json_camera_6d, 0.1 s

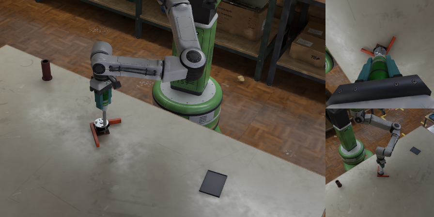R -232 -22 1905, -4 79 61, -59 47 -65, 37. Base. Camera 1349, 5 -78 -63
{"arm": {"position": [-0.232, -0.022, 1.905], "rotation": [0.804, 0.388, -0.450, -0.593, 0.473, -0.652], "gripper": 0.037}, "base": [0.000, 0.000, 0.000]}

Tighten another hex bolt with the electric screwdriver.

{"arm": {"position": [-0.231, -0.014, 1.912], "rotation": [0.800, 0.413, -0.435, -0.597, 0.483, -0.640], "gripper": 0.027}, "base": [0.000, 0.000, 0.000]}
